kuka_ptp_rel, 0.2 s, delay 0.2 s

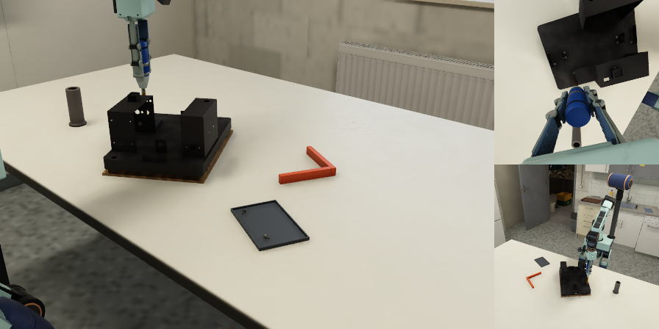R joints -32 34 -28 92 18 59 56, 545 111 189, 0 0 -100, -84 -54 0, 36. Torso joints 327. Base. Camera -203 -953 514, 66 62 -42, 69 -73 0

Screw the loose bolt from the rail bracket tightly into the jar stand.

PTP_REL {A1 0.21, A2 0.37, A3 0.15, A4 0.05, A5 0.17, A6 -0.38, A7 -0.19}
GRIP(1.1)
